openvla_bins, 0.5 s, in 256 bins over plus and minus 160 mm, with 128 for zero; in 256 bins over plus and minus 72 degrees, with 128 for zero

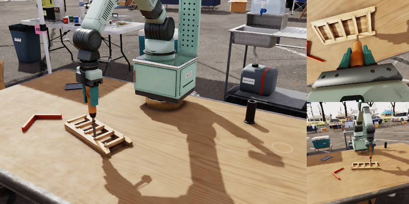R -229 -5 1067, -2 93 37, 69 28 -67, 34. Camera 616, 0 -92 -40

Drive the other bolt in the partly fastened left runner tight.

128 131 129 128 128 128 0
